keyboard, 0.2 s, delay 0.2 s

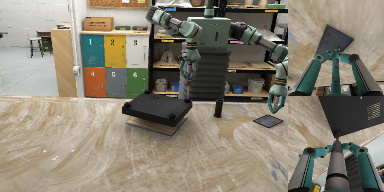R 257 386 1247, 3 100 -1, -21 1 98, 23, tips 0 -18 145, 21 11 146, -14 8 145. L 748 581 1226, -13 96 -24, 99 14 1, 0, tips 0 3 145, 4 -2 145, -6 -4 147. Base. Camera 641, 0 38 93, 100 -1 0

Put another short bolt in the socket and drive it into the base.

R> x1 L> z51
